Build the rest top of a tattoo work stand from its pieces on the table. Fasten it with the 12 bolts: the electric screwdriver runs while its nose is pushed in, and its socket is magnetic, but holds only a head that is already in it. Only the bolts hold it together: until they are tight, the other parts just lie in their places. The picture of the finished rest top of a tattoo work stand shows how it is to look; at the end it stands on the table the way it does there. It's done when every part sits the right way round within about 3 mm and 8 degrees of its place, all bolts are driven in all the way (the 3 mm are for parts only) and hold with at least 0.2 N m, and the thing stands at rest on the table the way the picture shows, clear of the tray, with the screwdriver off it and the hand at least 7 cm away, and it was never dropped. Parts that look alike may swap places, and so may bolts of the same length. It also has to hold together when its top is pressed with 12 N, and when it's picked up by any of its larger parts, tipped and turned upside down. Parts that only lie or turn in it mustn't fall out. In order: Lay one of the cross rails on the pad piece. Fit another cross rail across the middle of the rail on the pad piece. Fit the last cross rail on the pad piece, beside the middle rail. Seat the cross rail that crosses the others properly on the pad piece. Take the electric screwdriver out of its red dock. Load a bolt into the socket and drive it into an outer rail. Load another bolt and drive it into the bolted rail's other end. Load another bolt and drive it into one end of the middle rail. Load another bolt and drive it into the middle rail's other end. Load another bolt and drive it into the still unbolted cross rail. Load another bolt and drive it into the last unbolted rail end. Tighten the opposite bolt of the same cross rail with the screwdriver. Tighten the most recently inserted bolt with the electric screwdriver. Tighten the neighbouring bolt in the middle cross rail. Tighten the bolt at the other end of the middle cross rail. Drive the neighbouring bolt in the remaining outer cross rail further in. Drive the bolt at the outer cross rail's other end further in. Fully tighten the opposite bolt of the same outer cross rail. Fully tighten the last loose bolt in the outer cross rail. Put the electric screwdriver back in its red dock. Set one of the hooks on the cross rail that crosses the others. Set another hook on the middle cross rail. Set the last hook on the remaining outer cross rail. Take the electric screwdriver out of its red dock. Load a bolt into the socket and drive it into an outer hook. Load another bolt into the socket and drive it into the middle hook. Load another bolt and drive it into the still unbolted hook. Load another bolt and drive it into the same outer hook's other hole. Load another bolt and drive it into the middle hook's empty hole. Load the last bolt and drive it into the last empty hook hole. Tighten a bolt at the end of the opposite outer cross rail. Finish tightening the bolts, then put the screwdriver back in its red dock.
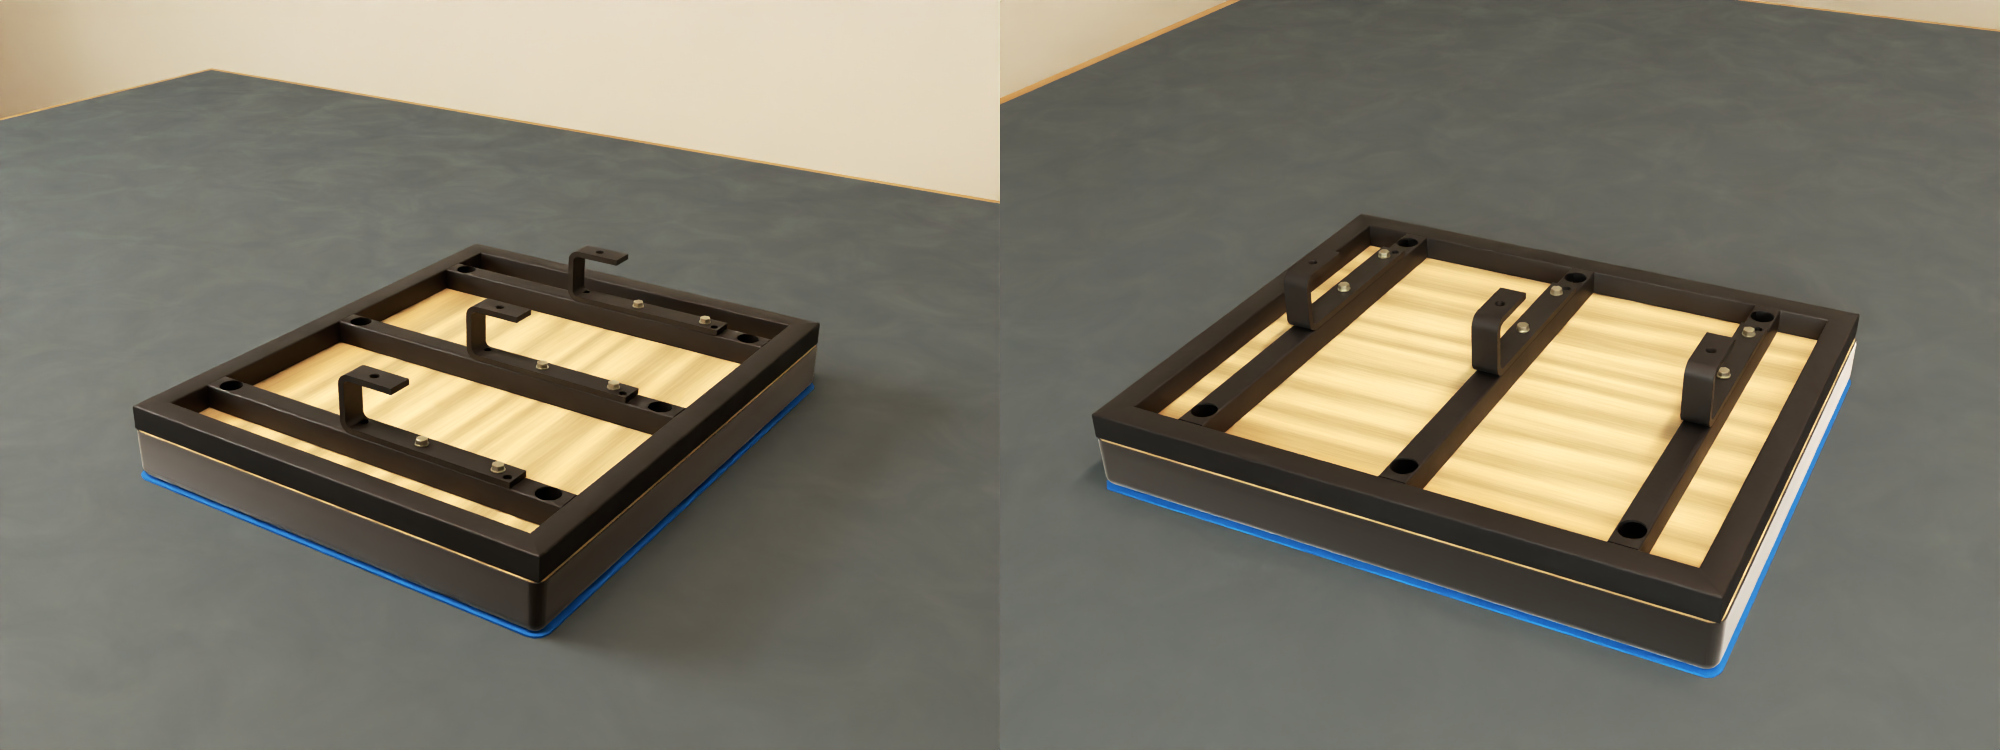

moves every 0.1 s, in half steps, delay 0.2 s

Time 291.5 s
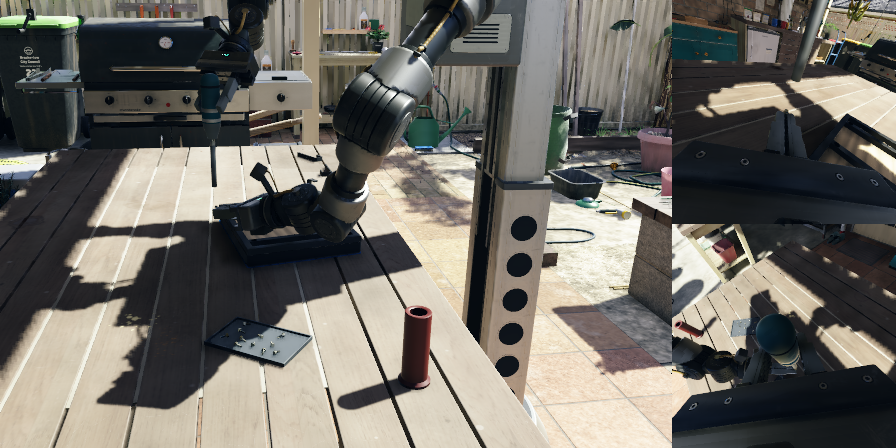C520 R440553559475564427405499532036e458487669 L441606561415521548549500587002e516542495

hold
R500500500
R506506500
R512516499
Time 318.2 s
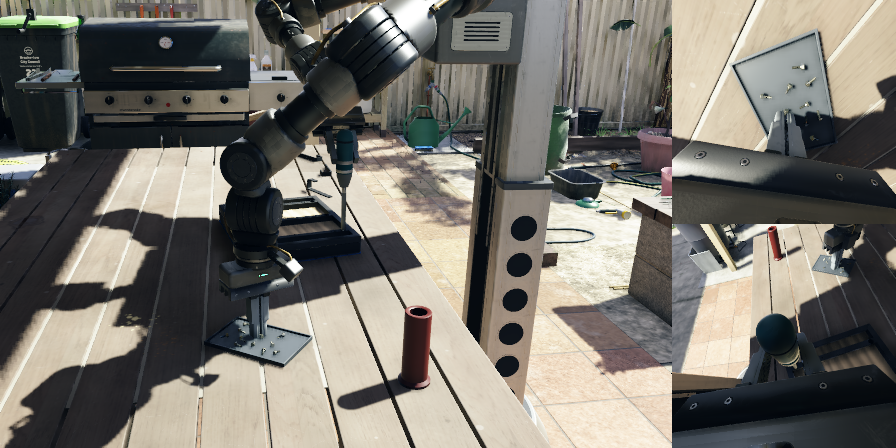C520 R506584584517564425402500478036e462517686 L471633486500600500416500446002e513519481

hold
hold
hold
hold
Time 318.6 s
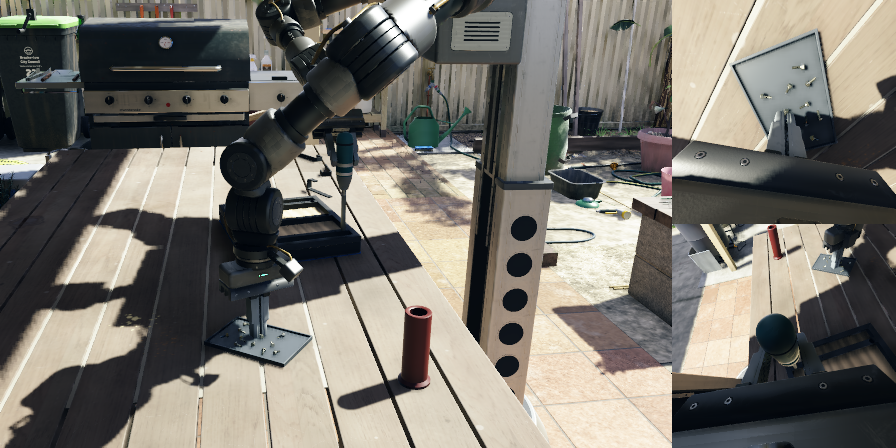C520 R506585584517564425402500478036e463518686 L471633486500600500416500446002e513519481

hold
hold
R500502500
R500504500
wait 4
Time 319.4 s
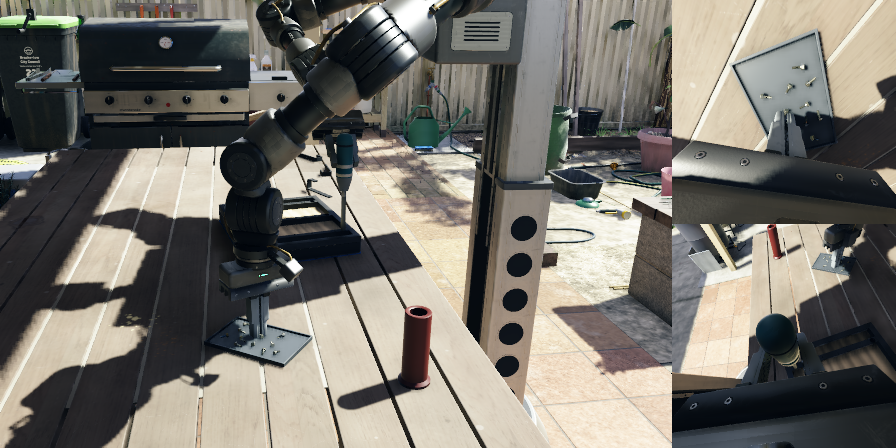C520 R506586583517564425402500478036e463518686 L471633486500600500416500446002e513519481

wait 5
L500498500
R500500500 L500490500
R500504500 L500476500e501478490
R502508500 L498464502500502502500
R502510502 L495458514502514506500
R500512502 L490458529505528514500
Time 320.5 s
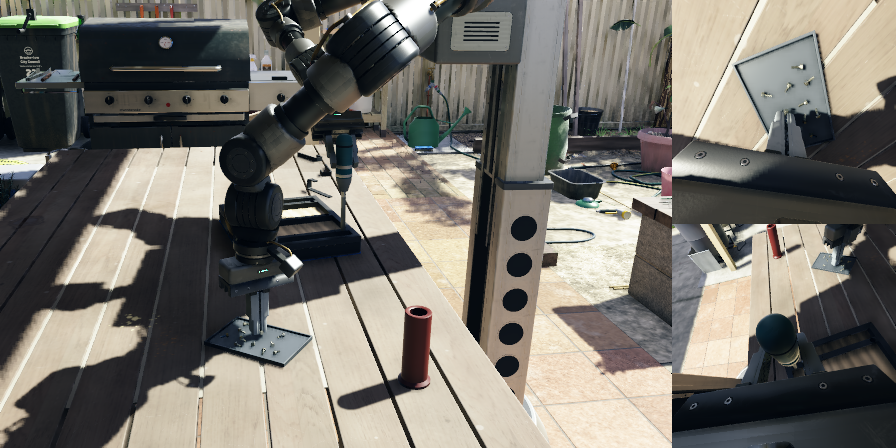C520 R506586583517564425402500478036e463519686 L470629486499600500416499446002e514515479

R500510500500500500500 L479464548508546524500
R500510500 L472474562508562532500
L467482574507572538500
L467486580503578544500
